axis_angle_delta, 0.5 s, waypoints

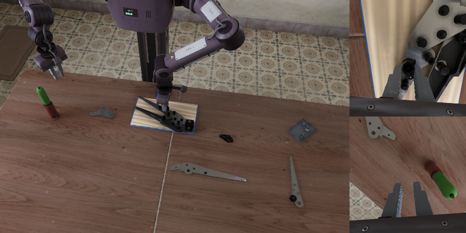R 428 -290 256, 0 0 -100, 82 -57 0, 18. L 361 151 43, 0 1 -100, 99 -11 0, 19. Base. Camera 1206 315 1170, -57 -8 -81, -15 99 1

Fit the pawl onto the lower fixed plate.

right position: 0.0 0.0 0.0
left position: -0.1 -0.1 -0.6; gripper: 0.0
base: 0.0 0.0 0.0
